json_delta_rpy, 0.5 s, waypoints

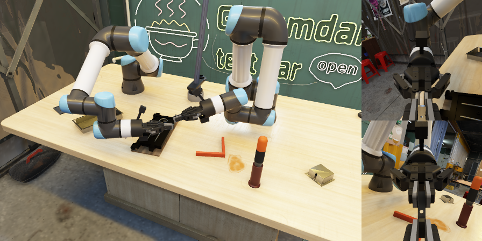R 559 97 159, -55 84 -3, 81 54 24, 7. L 521 138 193, 59 -77 -25, -81 -54 -25, 9. Camera 1407 564 811, -76 -36 -54, -43 90 0

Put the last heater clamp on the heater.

{"right": {"position": {"x": -0.7, "y": -0.7, "z": 0.6}, "rotation": {"roll": -0.1, "pitch": 0.1, "yaw": 0.0}, "grip": 0.00}, "left": {"position": {"x": 0.3, "y": 0.3, "z": 0.2}, "rotation": {"roll": -0.2, "pitch": 0.3, "yaw": 0.0}, "grip": 0.25}}
